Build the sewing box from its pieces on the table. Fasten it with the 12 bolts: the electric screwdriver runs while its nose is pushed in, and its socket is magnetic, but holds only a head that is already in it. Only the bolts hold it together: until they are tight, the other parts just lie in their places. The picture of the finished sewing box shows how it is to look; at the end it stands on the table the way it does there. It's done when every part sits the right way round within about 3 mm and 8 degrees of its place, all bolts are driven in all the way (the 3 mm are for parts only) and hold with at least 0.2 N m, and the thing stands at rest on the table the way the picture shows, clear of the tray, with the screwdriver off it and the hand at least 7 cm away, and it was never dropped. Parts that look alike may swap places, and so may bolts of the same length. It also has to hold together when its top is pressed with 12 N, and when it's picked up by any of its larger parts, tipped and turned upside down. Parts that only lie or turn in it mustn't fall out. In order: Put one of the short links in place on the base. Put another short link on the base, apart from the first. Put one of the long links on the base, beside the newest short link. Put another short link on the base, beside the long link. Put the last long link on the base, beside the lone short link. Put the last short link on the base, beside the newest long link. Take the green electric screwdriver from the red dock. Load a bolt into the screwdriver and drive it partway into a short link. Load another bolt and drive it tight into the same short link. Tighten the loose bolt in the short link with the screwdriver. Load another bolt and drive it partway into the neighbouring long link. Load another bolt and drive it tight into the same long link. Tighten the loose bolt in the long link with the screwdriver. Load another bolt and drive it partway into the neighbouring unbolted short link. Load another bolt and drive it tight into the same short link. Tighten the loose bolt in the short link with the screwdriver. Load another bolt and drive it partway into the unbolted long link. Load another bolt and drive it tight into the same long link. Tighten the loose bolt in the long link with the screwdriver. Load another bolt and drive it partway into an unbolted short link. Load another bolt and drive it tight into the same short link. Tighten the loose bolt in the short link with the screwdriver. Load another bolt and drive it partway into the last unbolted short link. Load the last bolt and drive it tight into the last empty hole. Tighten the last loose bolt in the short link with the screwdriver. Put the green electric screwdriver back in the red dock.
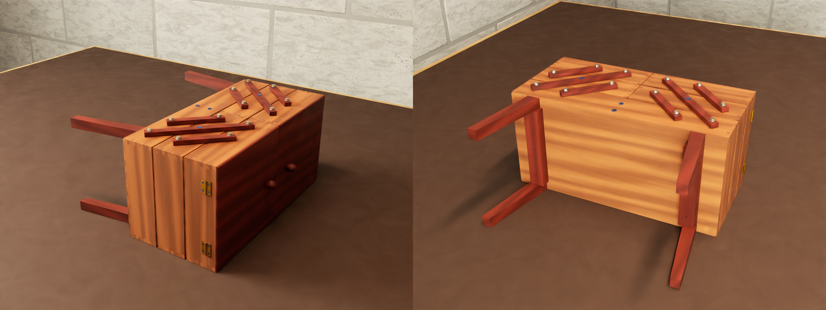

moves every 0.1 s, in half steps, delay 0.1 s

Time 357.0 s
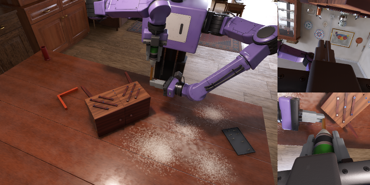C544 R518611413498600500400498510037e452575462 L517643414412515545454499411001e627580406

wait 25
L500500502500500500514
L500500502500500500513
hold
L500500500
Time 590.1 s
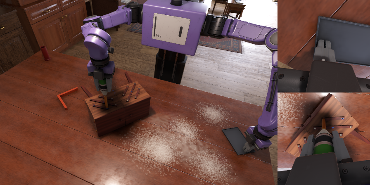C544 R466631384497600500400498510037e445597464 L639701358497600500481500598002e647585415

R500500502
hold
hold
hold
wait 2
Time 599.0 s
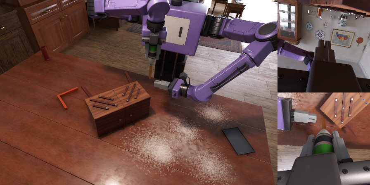C544 R517608413497600499400498510037e453574463 L520643412412515546454499411002e628578408

hold
hold
hold
hold
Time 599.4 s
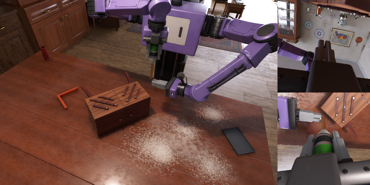C544 R518608414498600499400498510037e453574463 L519643413412515545454499411002e627579407

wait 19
L498500502
L493500503
L489500504
L487500506
L487500506
L489500504
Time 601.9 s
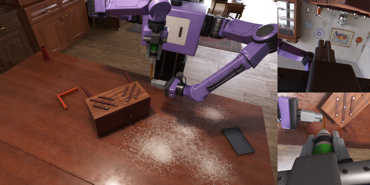C544 R518608414498600499400498510037e453574463 L518643413412515545454499411002e626579407

L493498503
hold
hold
hold
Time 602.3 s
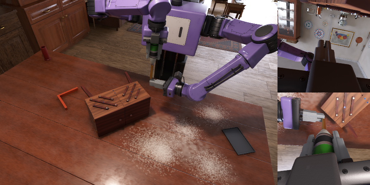C544 R518608414498600499400498510037e453574463 L516643414412515545454499411002e625579407

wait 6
R500502502
R500506502
R500508500
R500510500
R500510500e499514496
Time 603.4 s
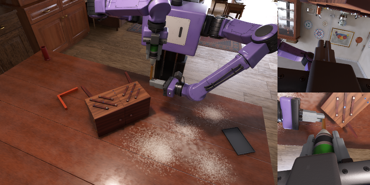C544 R518609414498600499400498510037e453575463 L516643414412515545454499411002e626579407

R500510500
R498510502
hold
R498508500
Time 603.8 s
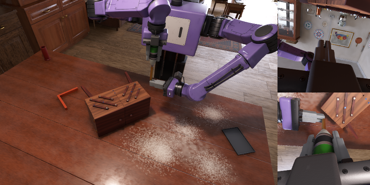C544 R518611413498600499400498510037e452576463 L516643414412515545455500411002e625579407

R500506500
hold
R504504501
R504502503
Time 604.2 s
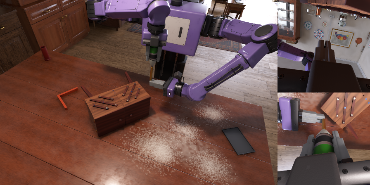C544 R518611413498600499400498510037e452576463 L516643414412515545454499411002e625579407

hold
R499504504
hold
R498504502
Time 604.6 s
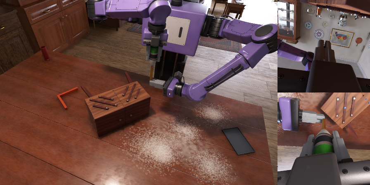C544 R518611414497600499400497510037e452576463 L517643414412515545454499411002e625579407

R498504500
hold
hold
R500502500
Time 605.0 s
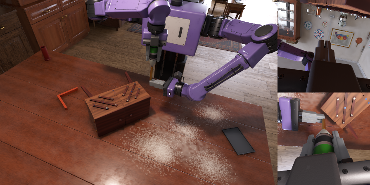C544 R518611413498600499400498510037e452576463 L516643414412515545454499411002e625579407

R500500502
R500498502
R502496502
hold
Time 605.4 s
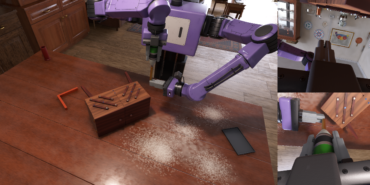C544 R518611413498600499400498510037e452576463 L516643414412515545454499411002e625579407

hold
hold
hold
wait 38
L500498500500500500515
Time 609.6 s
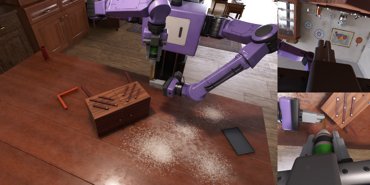C544 R518610414497600499400498510037e452576463 L516643414412515545454499411002e625579407

L500498500500500500512
hold
R500498500
L502500500
R500492500 L513498496
